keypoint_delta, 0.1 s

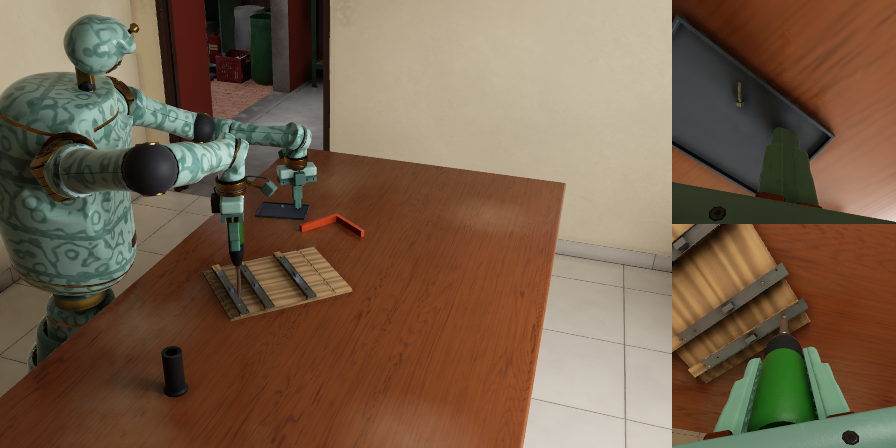R -219 752 1403, 1 100 0, 10 0 -100, 34. L -110 915 1951, 0 100 0, 96 0 30, 0. Base. Camera 937, 0 45 89, 100 -1 0

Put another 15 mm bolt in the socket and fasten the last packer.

R500499500503500467497500534 L499501500505499502497499499 B500500500
